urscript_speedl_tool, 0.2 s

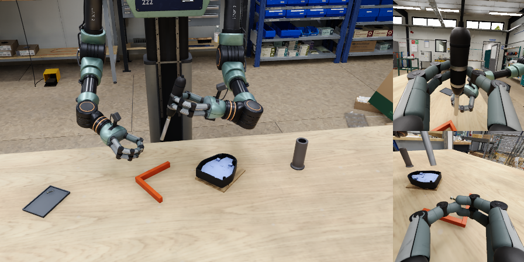R -176 623 879, 79 31 -53, -52 -12 -85, 0, tips 0 -4 129, 12 4 130, -12 3 130. L -57 445 900, -95 -29 -15, -15 -1 99, 25, tips 0 21 145, 12 -21 145, -12 -21 146. Base. Camera 720, 0 52 85, 100 0 0

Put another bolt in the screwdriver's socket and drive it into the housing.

speedl(in_tool([0.037, -0.067, 0.039, -0.30, 0.20, 1.12]), a=5) # right
rq_move(254) # right
set_thumb([0.000, 0.000, 0.000]) # right
set_index([0.000, 0.000, 0.000]) # right
set_middle([0.000, 0.000, 0.000]) # right
speedl(in_tool([0.007, 0.003, 0.002, 0.00, 0.03, -0.01]), a=5) # left
rq_move(235) # left
set_thumb([0.000, 0.000, 0.000]) # left
set_index([0.000, 0.000, 0.000]) # left
set_middle([0.000, 0.000, 0.000]) # left
set_base([0.000, 0.000, 0.00])
